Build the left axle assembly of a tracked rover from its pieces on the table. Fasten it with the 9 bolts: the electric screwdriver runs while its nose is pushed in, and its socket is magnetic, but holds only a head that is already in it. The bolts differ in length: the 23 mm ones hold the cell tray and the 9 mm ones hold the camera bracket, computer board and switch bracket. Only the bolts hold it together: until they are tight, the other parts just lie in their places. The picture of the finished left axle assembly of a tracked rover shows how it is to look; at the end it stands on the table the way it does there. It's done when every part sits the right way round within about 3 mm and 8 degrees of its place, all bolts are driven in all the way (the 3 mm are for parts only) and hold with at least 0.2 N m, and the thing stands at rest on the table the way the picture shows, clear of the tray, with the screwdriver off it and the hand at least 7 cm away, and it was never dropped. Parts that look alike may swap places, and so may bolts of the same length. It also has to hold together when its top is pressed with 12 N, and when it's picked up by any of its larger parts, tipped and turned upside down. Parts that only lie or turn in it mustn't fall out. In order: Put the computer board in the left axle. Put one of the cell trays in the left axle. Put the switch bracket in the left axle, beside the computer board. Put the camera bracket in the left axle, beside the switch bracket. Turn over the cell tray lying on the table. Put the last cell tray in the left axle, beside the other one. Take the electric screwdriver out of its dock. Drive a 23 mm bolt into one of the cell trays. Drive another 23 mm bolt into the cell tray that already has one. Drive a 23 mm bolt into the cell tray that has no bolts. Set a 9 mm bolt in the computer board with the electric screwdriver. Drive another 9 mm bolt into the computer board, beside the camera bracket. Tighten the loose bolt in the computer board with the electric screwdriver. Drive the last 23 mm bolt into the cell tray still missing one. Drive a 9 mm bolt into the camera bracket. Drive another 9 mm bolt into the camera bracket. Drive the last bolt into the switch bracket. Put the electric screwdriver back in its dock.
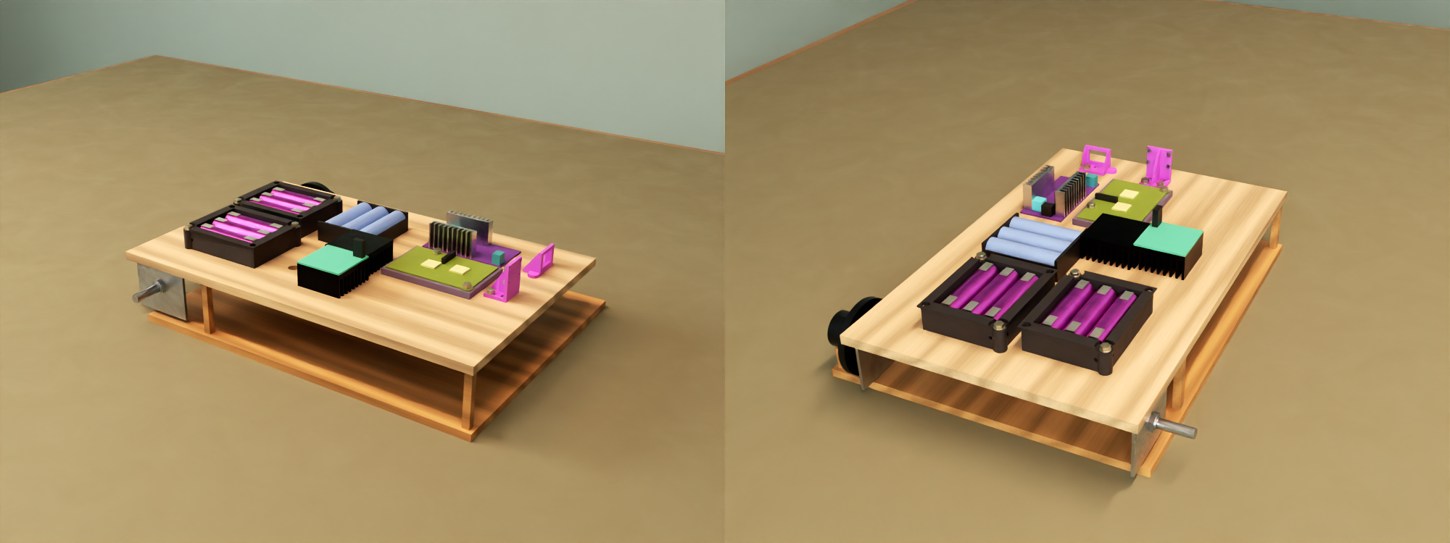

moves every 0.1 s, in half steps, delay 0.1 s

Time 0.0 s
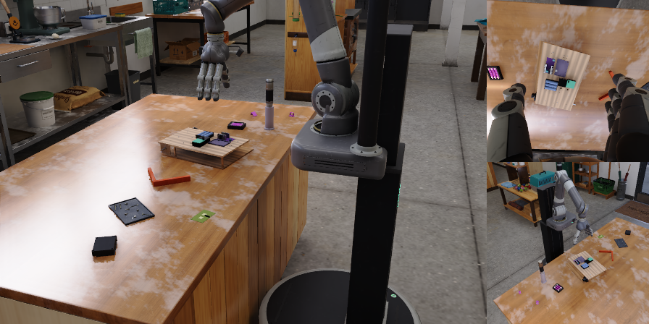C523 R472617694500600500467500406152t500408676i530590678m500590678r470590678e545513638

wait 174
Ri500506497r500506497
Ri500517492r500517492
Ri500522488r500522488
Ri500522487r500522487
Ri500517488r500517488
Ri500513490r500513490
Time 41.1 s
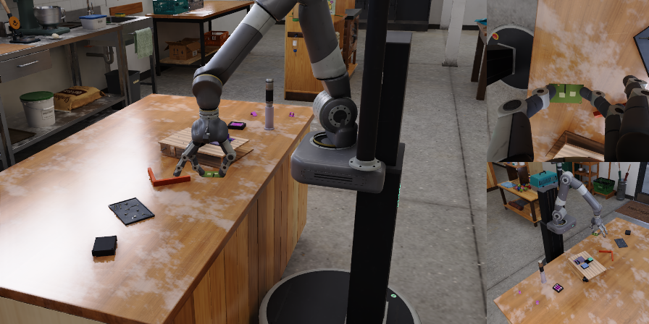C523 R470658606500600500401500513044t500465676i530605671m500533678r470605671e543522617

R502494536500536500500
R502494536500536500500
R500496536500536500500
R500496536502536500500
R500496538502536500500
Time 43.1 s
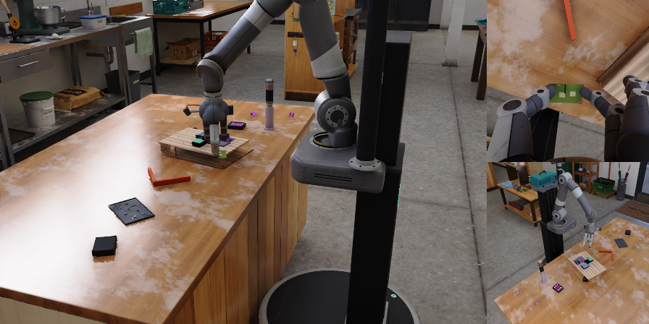C523 R472656646500600500499500600044t500465676i530605671m500533678r470605671e543522623

R500500536502536500500
R502500536502536500500
R502500536500536502500
R502500536500536502500
R500502536500536500500
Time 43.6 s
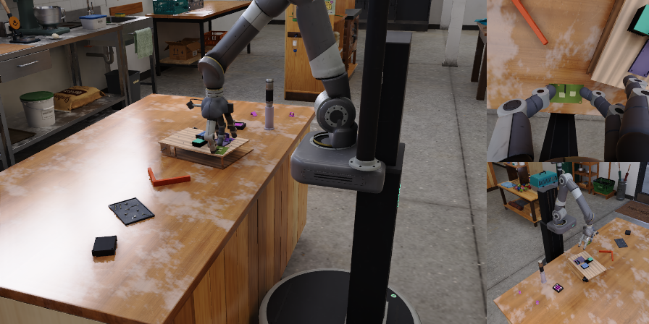C523 R473656657499600500533500594044t500465676i530605671m500533678r470605671e541523625

R500502536500536500500
R500502536500536500500
R502500536500538500500
R502500536502538500500
R502500538502536500500
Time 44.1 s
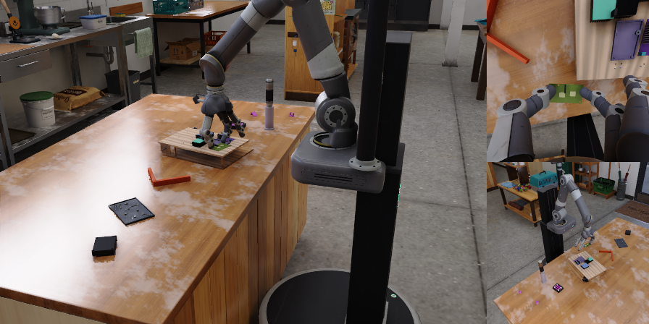C523 R473656666499600499564501577044t500465676i530605671m500533678r470605671e538524627

R502502536500536500500
R500502538500536500500
R500502536500536500500
R502502536500536500500
R502502536502536500500
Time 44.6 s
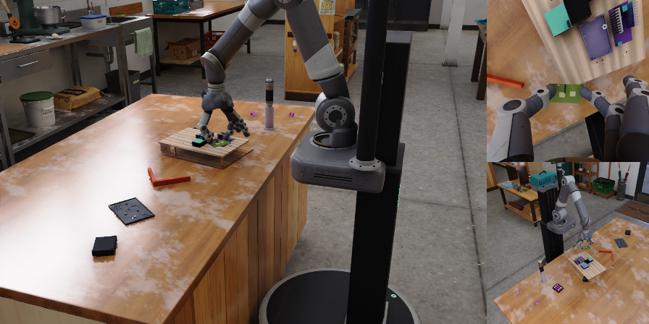C523 R473657677500600500587500549044t500465676i530605671m500533678r470605671e533526629

R502504534502536500500
R500504534500536502500
R500502536500536502500
R502500536500536500500
R502500534500536500500
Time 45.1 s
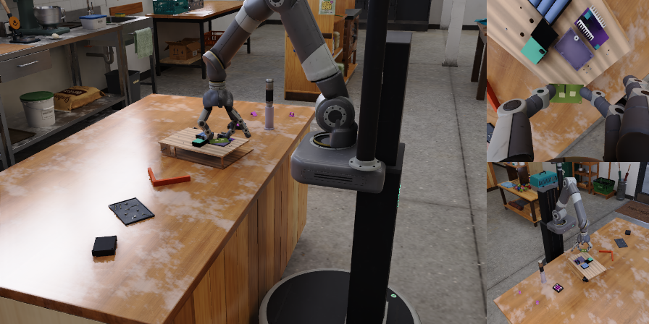C523 R474658686499600500599501516044t500465676i530605671m500533678r470605671e529528631

R502500536500536500500
R502500538500536500500
R502500538502538500500
R502500536502536500500
R500500536500536500500
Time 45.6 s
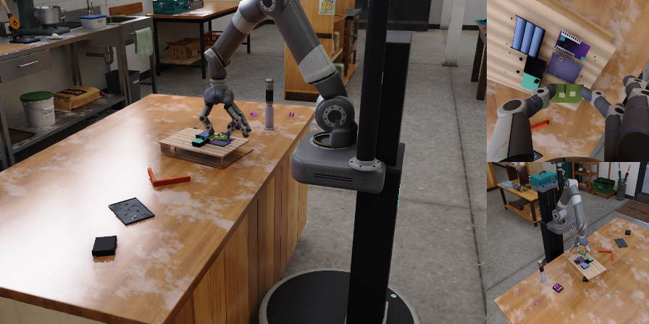C523 R474658696499600500598501480044t500465676i530605671m500533678r470605671e523531633

R502502536500536500500
R502504534500532500500
R501512524500524500500
R499520516502516500500
R500526506
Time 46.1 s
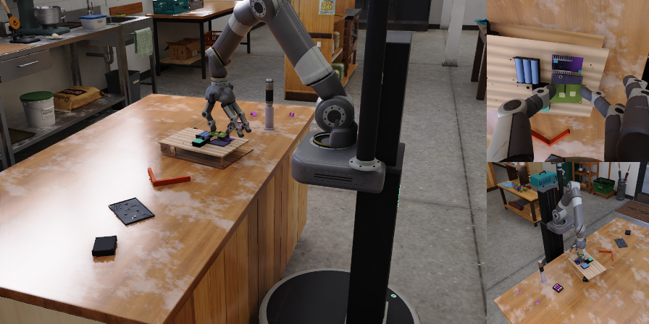C523 R474659705500600500587500452044t500465676i530605671m500533678r470605671e517535636

R500526500500502502500
R500518500
R500508500500500500500
hold
hold
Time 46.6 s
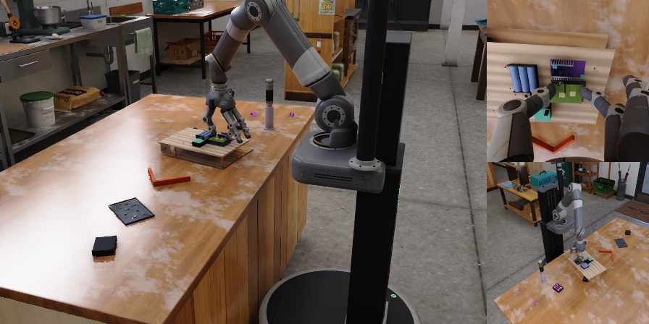C523 R474664705499600500586501448044t500465676i530605671m500533678r470605671e514537637

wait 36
R500502500
R502504498
R504508496502502498500
R504508496
R502508498502500498500
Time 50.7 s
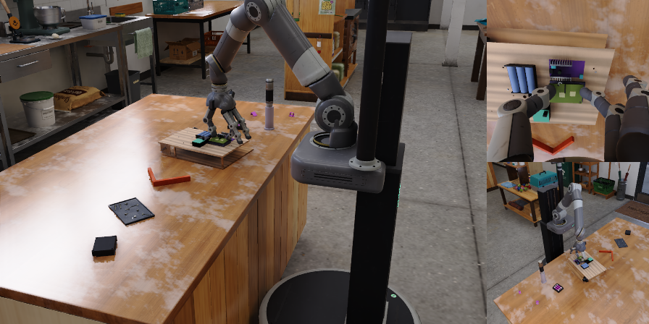C523 R475665705500600501585501448044t500465676i530605671m500533678r470605671e514537636

R502508498
hold
hold
R500500500
hold
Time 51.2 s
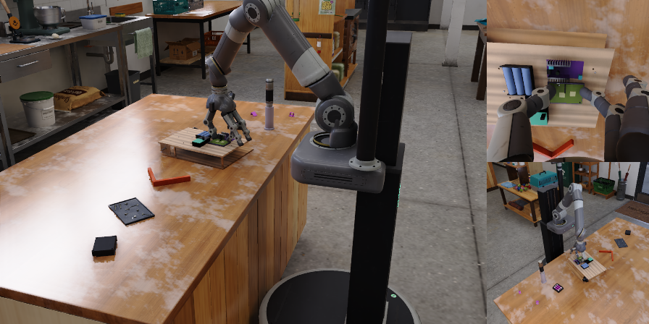C523 R475667705501600502585500448044t500465676i530605671m500533678r470605671e513538636

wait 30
Rt500504499i500502499m500495499r500502499
Rt500499500i500509494m500500499r500509494
Rt500495500i500516489m500505500r500516489
Rt500493500i500515488m500507500r500515488
Ri500511491r500511491
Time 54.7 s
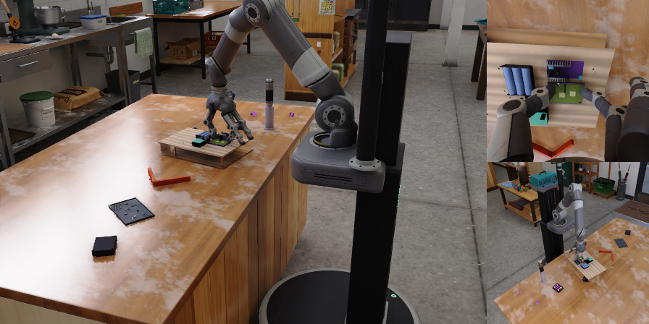C523 R475667705501600502585500448048t500463676i530617663m500535678r470617663e513538636

hold
hold
Ri500505496r500505496
hold
Ri500502498r500502498
hold
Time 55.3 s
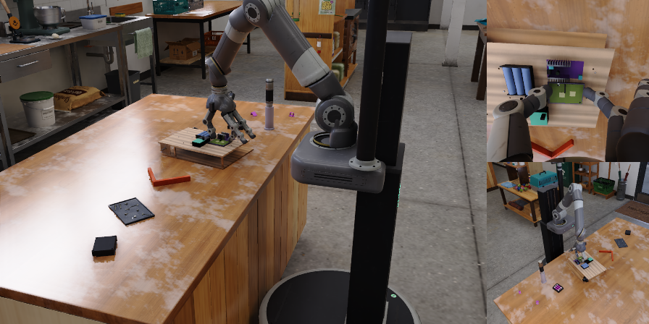C523 R475667705501600502585500448057t500459676i530624658m500539678r470624658e513538636

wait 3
R500498500
R500494500
R500482500
R500468500
R500462500
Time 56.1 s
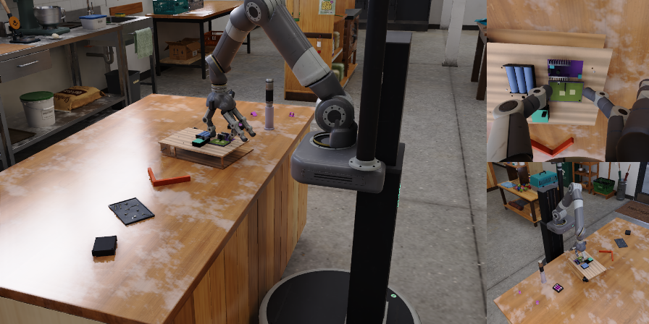C523 R475664705501600502585500448057t500459676i530624657m500539678r470624657e514537636

R500466500
R500478500
R498490500
hold
hold
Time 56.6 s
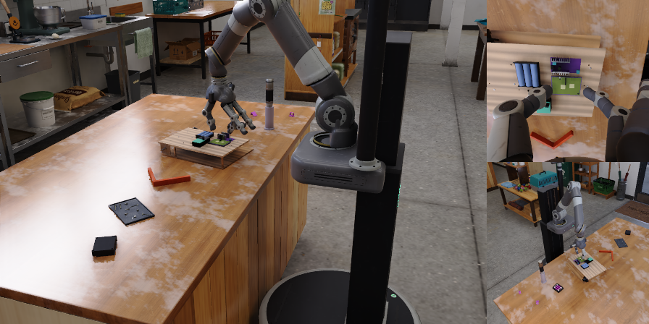C523 R475658705501600502585500448057t500459676i530624657m500539678r470624657e517535634

hold
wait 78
R500500500500496500500
R498498500500490500500
R494496498500482500500
R490494496500472500500
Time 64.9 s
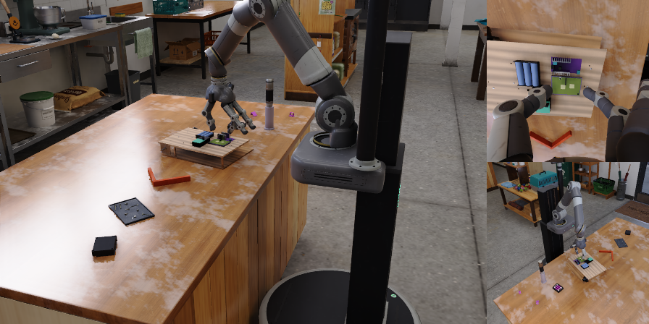C523 R475658705501600502587500451057t500459676i530624657m500539678r470624657e518535634

R488492497500466500500
R488492499500466500500
R490492498498466500500
R488492497498464500500
R488492497500464500500
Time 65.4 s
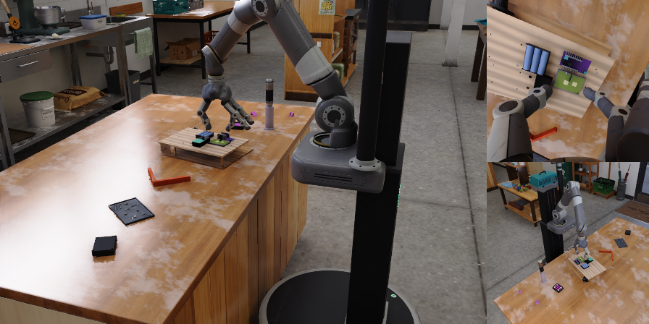C523 R472656704500600502598500480057t500459676i530624657m500539678r470624657e519534635

R488492497500466500500
R490492496500466500500
R488492497500464502500
R488492497498464502500
R488494497498466500500
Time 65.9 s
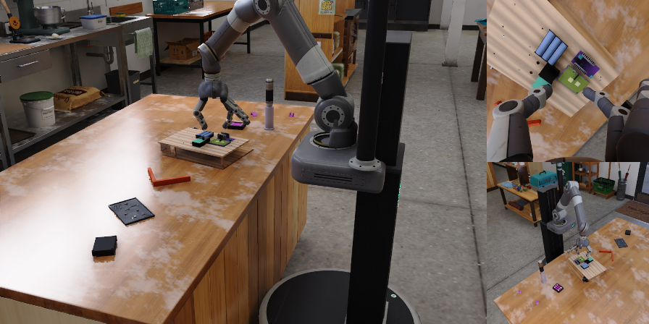C523 R468654703500600502599500514057t500459676i530624657m500539678r470624657e521533637

R488494497500466500500
R488492497500466500500
R488492497500466500500
R488494497500464500500
R488492497500464500500
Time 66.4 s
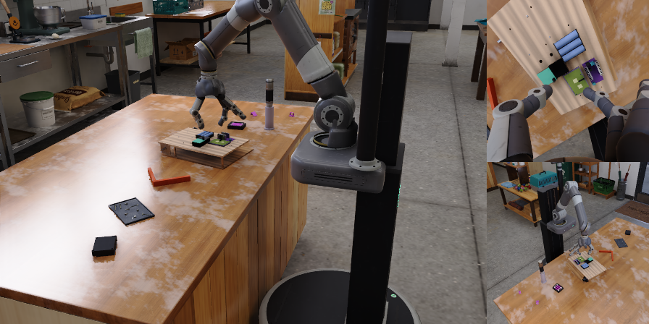C523 R465652703499600501589500546057t500459676i530624657m500539678r470624657e522533638

R488492495500466500500
R488492497500466500500
R488492497498464500500
R488492497498466500500
R488494497500466500500
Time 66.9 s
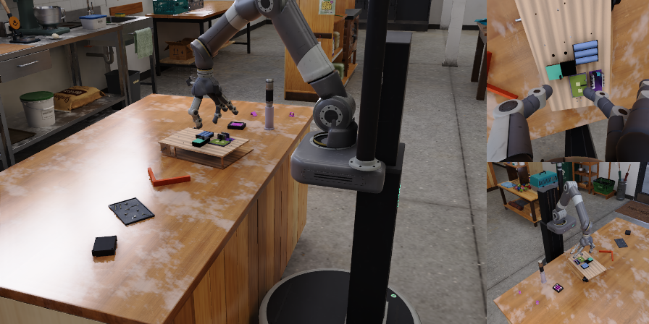C523 R461649702499600500567500574057t500459676i530624657m500539678r470624657e522533640

R488494497500464500500
R490492496500464500500
R490492498500466500500
R488492495500466500500
R490496496500474500500
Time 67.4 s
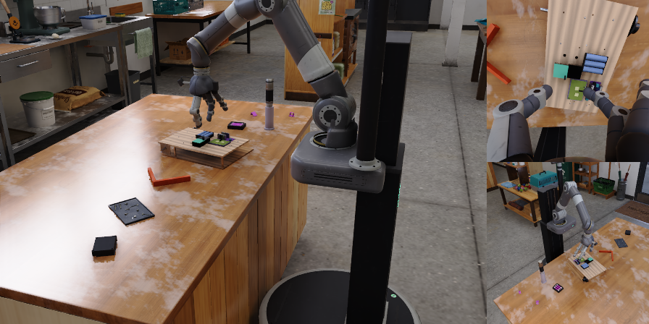C523 R458648701499600500539500592057t500459676i530624657m500539678r470624657e523533641

R494496498500482500500
R498498500500490500500
hold
hold
hold
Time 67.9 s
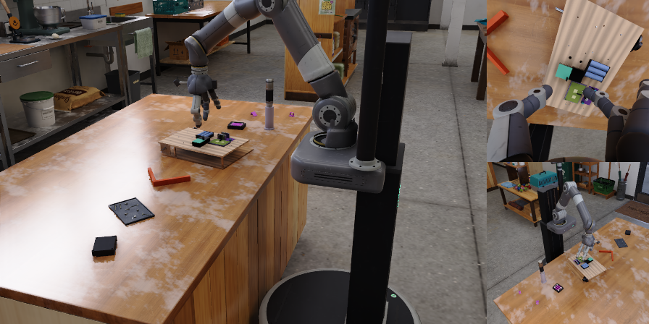C523 R456647700499600500524500597057t500459676i530624657m500539678r470624657e523533642

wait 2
B500500502
R496498496 B499500507
R491498486500498500500 B499500514
R487500477500494500500 B498500520
R485500475500494498500 B498500527
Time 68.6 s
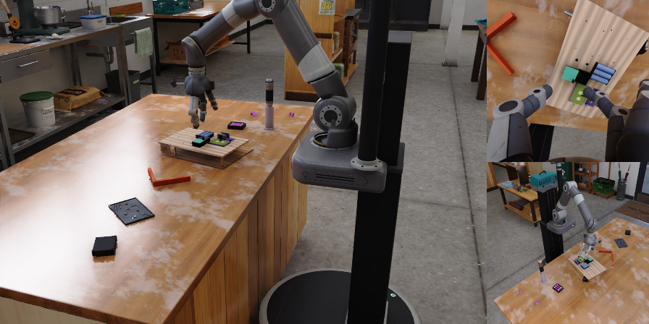C523 R453647695499600500520500598057t500459676i530624657m500539678r470624657e523533640

R485500475500494498500 B497500533
R485500471500494500500 B497500539
R489500471500494500500 B496500545
R489498473500494500500 B496500551
R491500472500496500500 B495500556
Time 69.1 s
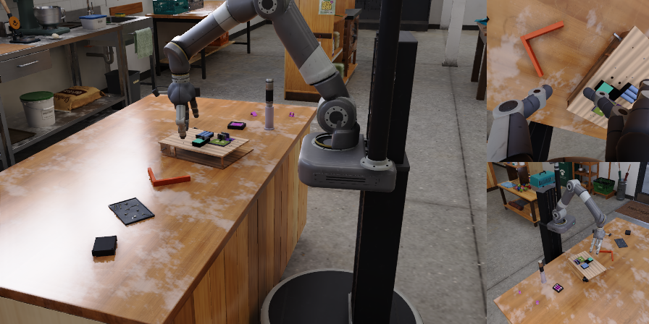C523 R441647667500600500500500600057t500459676i530624657m500539678r470624657e521533629

R493500474500496500500 B495500561
R495500476500494500500 B494500566
R495500478 B494500570
R497500478500496500500 B494500573
R499498482 B493500576
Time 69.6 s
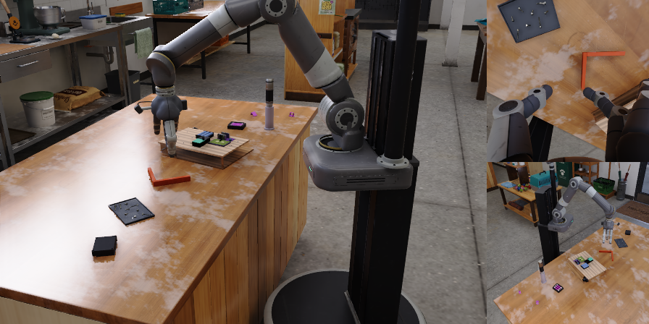C523 R435647623500600500471500596057t500459676i530624657m500539678r470624657e522533611

R499500484500496502500 B493500579
R501500486 B493500581
R501500488500498500500 B493499583
R502498492 B493499584
R502498494 B493499584
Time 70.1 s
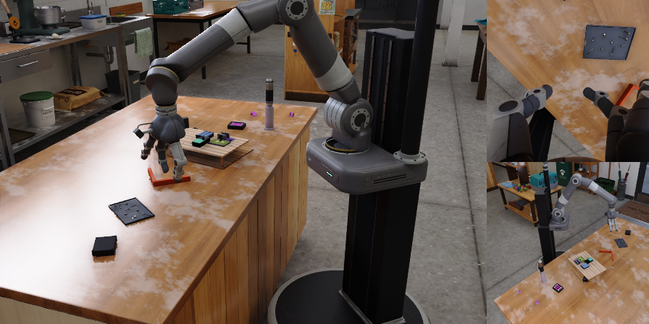C523 R445647573500600500441500581057t500459676i530624657m500539678r470624657e530533591

B492499583
B492500583
B493500582
R500500502 B493500581
R498500506 B493500578
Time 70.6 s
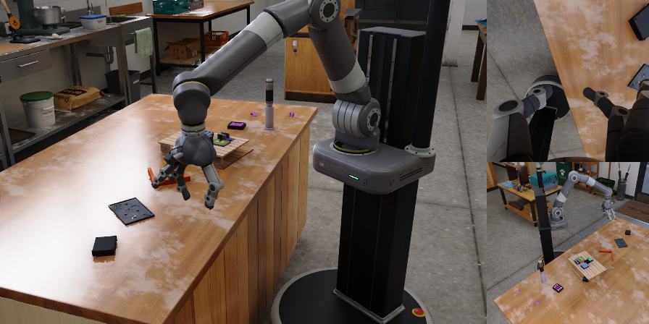C523 R469647531500600500419500559057t500459676i530624657m500539678r470624657e544533575

R494498510 B494500575
R490500510500502500500 B494500572
R490502508500504500500 B494500568
R489500513 B494500564
R485498513498504500500 B495500559
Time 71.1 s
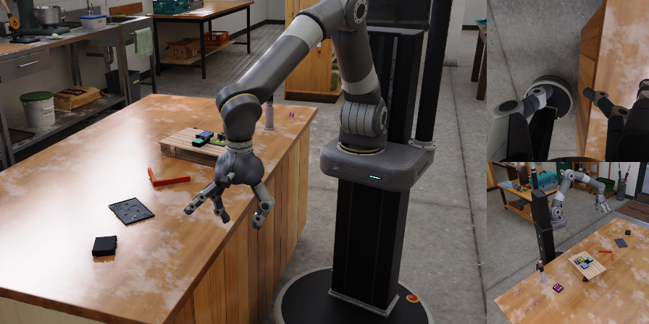C523 R497647504500600500407500536057t500459676i530624657m500539678r470624657e560533566

R483500513 B495500554
R483500515500504500500 B495500549
R481500515500504500500 B496500543
R477500515500506500500 B497500536
R475500515500506500500 B497500530
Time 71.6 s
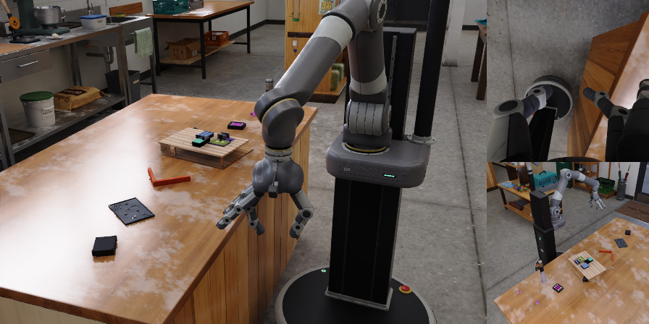C523 R517647493500600499402500521057t500459676i530624657m500539678r470624657e571533563

R475500517500506500500 B498500524
R475500517500506500500 B499500518
R473500515500506500500 B499500510
R471500515500506500500 B499500504
R473500517500506500500
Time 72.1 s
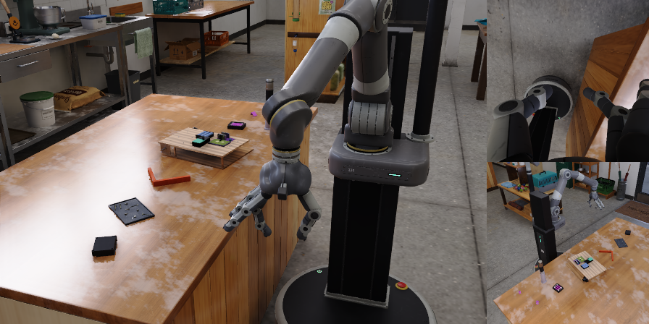C523 R519647492500600499402500520057t500459676i530624657m500539678r470624657e574533562

R481500513
R490500506500502500500
R496500504
R498500502
hold
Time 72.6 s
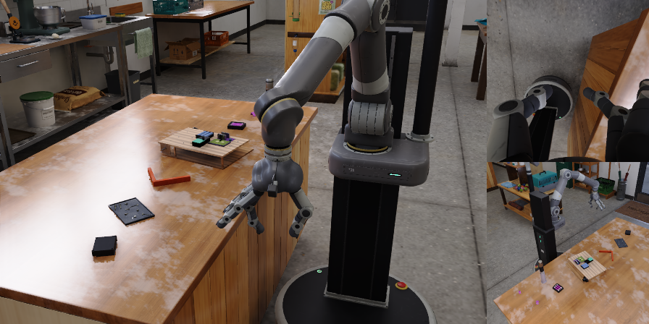C523 R515647495500600499403500523057t500459676i530624657m500539678r470624657e573533563

hold
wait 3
B499500500
B494500500
B485500500
B474500500
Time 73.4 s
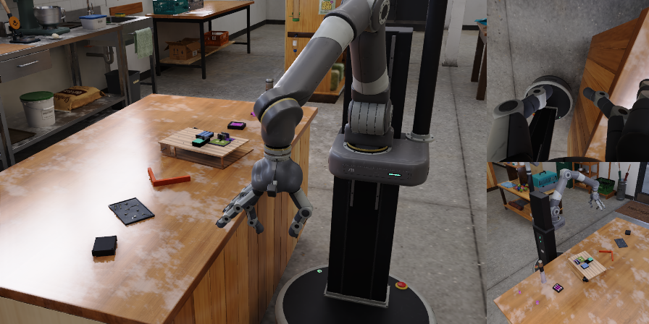C523 R515647496500600500403500523057t500459676i530624657m500539678r470624657e573533564

B464500501
B456500501
B448500500
B442500500
B438500500
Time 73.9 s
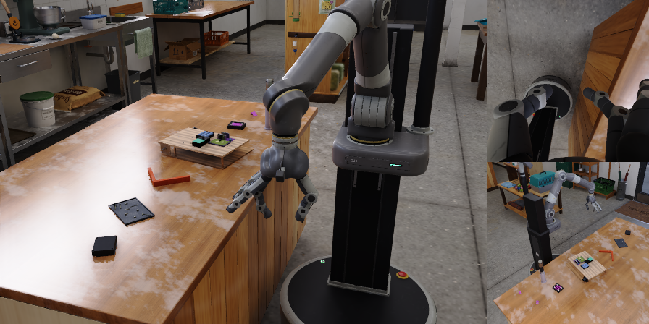C523 R521647516500600500403500523057t500459676i530624657m500539678r470624657e579533583

B435500499
R498500502 B433500498
B433500499
B436500499
B440500499
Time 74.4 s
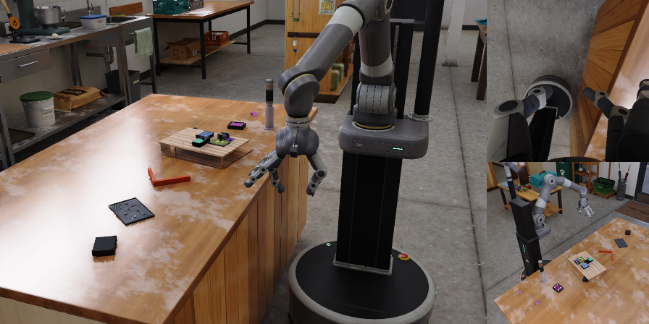C523 R532646551500600499403500523057t500459676i530624657m500539678r470624657e591533618

B445500499
B452500499
B460500499
B469500499
B479500499
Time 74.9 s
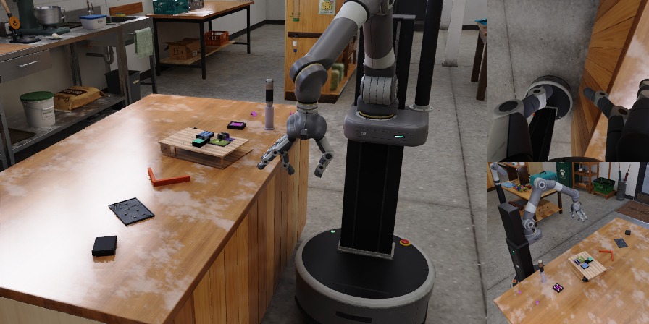C523 R541646578500600499403500524057t500459676i530624657m500539678r470624657e600533645

B490500500
R502502496
hold
R498500500
hold
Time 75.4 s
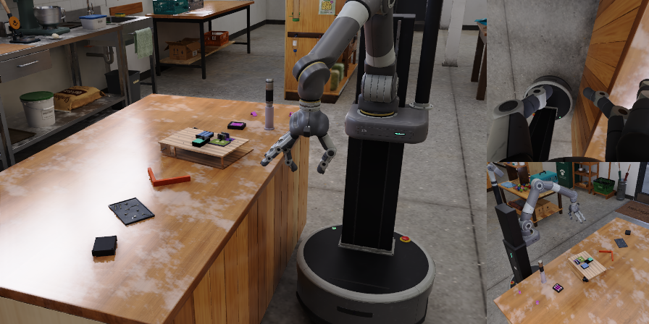C523 R543647583500600499403500523057t500459676i530624657m500539678r470624657e602533650

hold
hold
hold
hold
R502500500
hold
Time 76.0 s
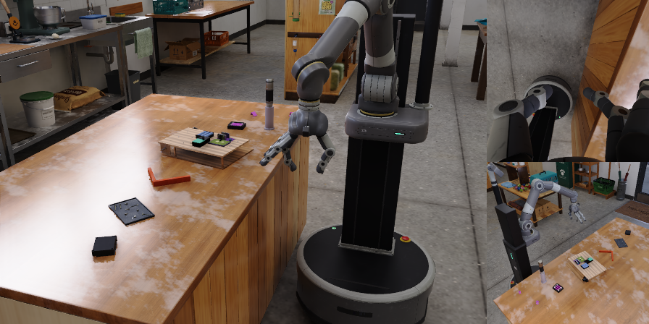C523 R543647583500600499403500524057t500459676i530624657m500539678r470624657e601533650

R498500500
B500500497
R492500504500502500500 B501500492
R486500511500504500500 B501500485
R479500515500504500500 B502500478
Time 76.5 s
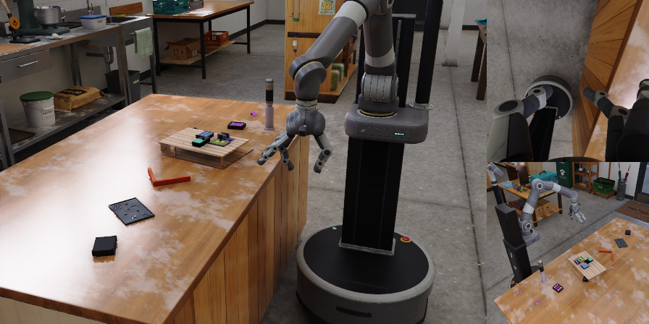C523 R540647585500600499403500526057t500459676i530624657m500539678r470624657e600533650

R475500519500506500500 B502500472
R475500519500506500500 B503500465
R477500519500506500500 B503500459
R477500521500506500500 B504500453
R479500521500506500500 B504500448
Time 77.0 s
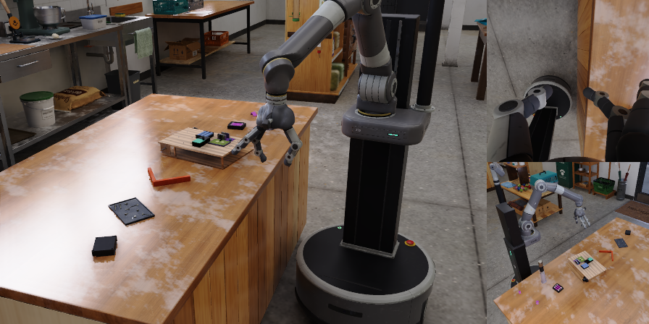C523 R518647601500600500410500543057t500459676i530624657m500539678r470624657e591533653

R481500521 B505500443
R485500521500504500500 B505500438
R487500521500506500500 B506500433
R489500519 B506500429
R489500517500504500500 B506500426
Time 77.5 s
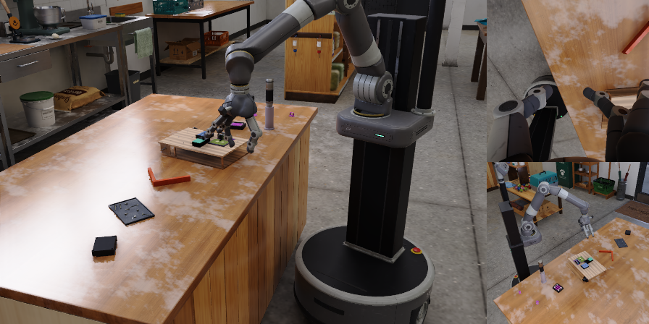C523 R491647634499600500425500567057t500459676i530624657m500539678r470624657e577534662

R491500516 B506500423
R495498514498504500500 B507500421
R497498512 B507500418
R499500512500502500500 B507500416
R498500510 B507499416
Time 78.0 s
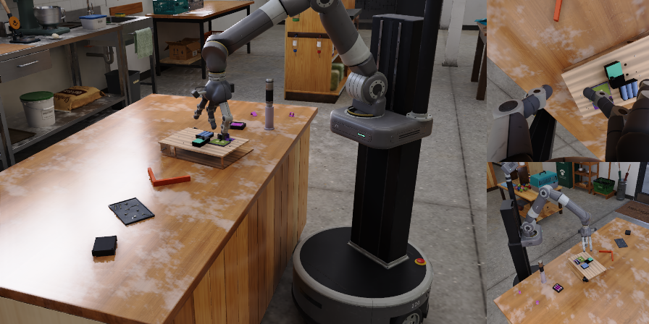C523 R472647679500600499451500587057t500459676i530624657m500539678r470624657e562534677

R500500506 B507499416
B507500416
B507500417
R500498498 B507500418
R498500496 B507500420
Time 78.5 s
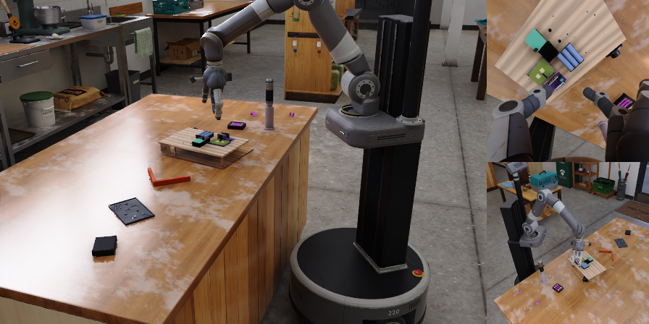C523 R469647727500600500481500598057t500459676i530624657m500539678r470624657e554534697

R498500494 B507500423
R498500490500498500500 B506500426
R497498486 B506500429
R495498484500496500500 B506500433
R493500482 B506500438
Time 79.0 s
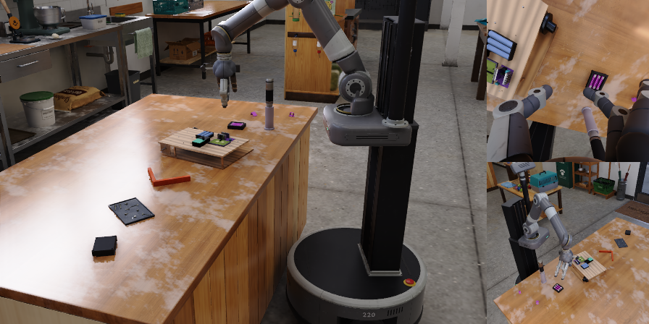C523 R478646766499600500509500600057t500459676i530624657m500539678r470624657e551534715

R491502482500496500500 B505500443
R491500480500496500500 B504500448
R489500479500496500500 B504500454
R487500479500494500500 B504500460
R483500477500494500500 B503500466
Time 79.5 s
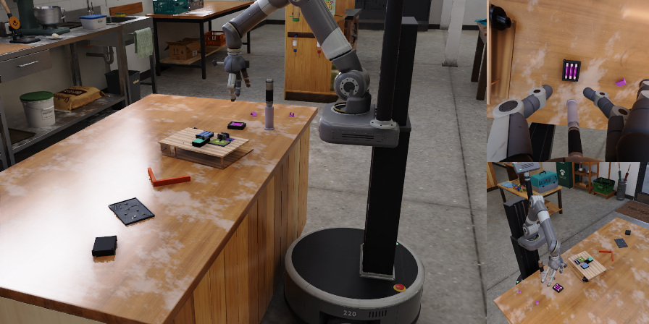C523 R487647788500600500524500597057t500459676i530624657m500539678r470624657e552534727

R483500475502496500500 B502500473
R485498475502494500500 B502500479
R483500475500494500500 B502500486
R481500475500494500500 B501500493
R481500475500494500500
